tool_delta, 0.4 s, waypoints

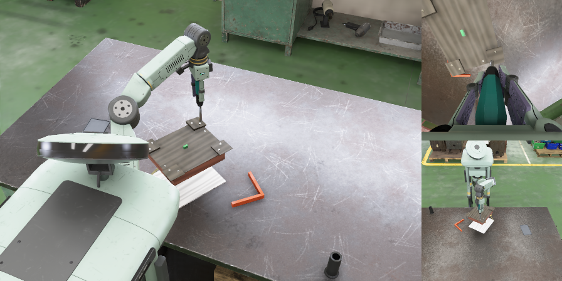R -55 1105 1414, 0 100 0, -32 0 95, 27. Base. Camera 1448, -1 69 73, 100 1 0

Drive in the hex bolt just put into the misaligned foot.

R504500504501500500474
